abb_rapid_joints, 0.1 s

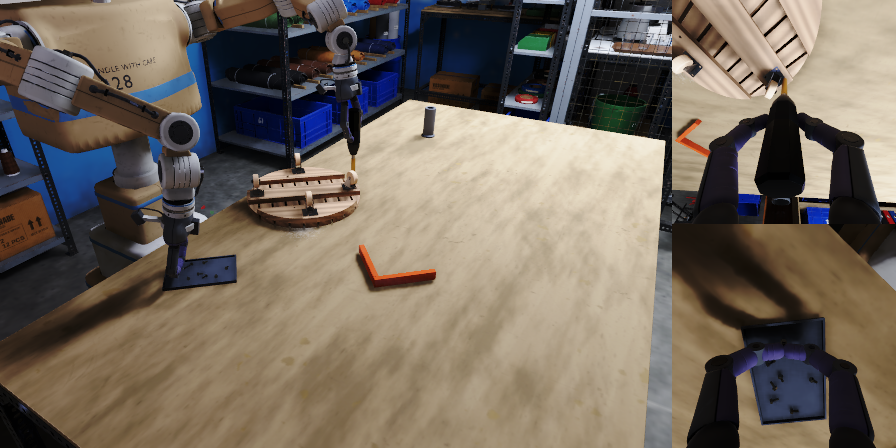R joints 95 12 -127 69 -66 20 25, 424 -241 12, -15 -10 -98, -56 83 0, 0, tips 0 -7 130, 0 6 131. L joints 111 20 -120 62 -70 20 52, 546 287 171, 17 0 -99, -14 99 -2, 26, tips 0 20 144, 0 -22 145. Torso joints 458. Base. Camera 1130 -748 606, -45 73 -51, 85 52 0
T_ROB_R: MoveAbsJ [95.3,11.6,-126.9,69.5,-66.2,19.7,24.5], vmax, fine, tool0;
T_ROB_R: g_MoveTo 0.0;
T_ROB_R: Set_thumb [0.0,-6.9,130.0];
T_ROB_R: Set_index [0.0,5.9,130.9];
T_ROB_L: MoveAbsJ [111.4,20.3,-120.1,62.5,-69.9,19.9,51.6], vmax, fine, tool0;
T_ROB_L: g_MoveTo 25.6;
T_ROB_L: Set_thumb [0.0,20.3,144.4];
T_ROB_L: Set_index [0.0,-21.9,145.4];
Set_torso [457.7];
Set_base [0.0,0.0,0.0];

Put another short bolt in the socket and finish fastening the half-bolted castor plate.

T_ROB_R: MoveAbsJ [95.3,11.7,-126.9,69.6,-66.2,19.7,24.6], vmax, fine, tool0;
T_ROB_R: Set_thumb [0.0,11.0,114.6];
T_ROB_R: Set_index [0.0,-22.0,106.8];
T_ROB_L: MoveAbsJ [111.7,20.4,-120.0,62.5,-70.2,20.2,51.5], vmax, fine, tool0;
T_ROB_L: g_MoveTo 10.8;
T_ROB_L: Set_thumb [0.0,-11.4,127.7];
T_ROB_L: Set_index [0.0,23.4,117.4];
